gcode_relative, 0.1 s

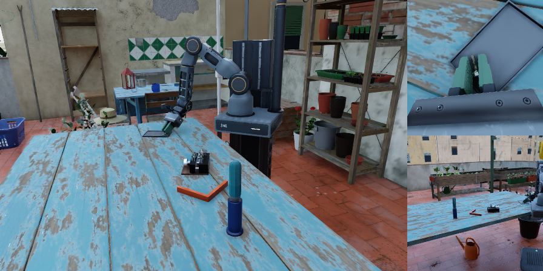R 240 -374 785, 72 -26 -64, -34 -94 0, 13. Base. Camera 1533 494 1277, -85 -42 -32, -43 90 -3

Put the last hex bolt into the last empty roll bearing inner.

G91 G1 X0.2 Y0.7 Z8.2 A-0.7 B0.2 C0.5 S7.6
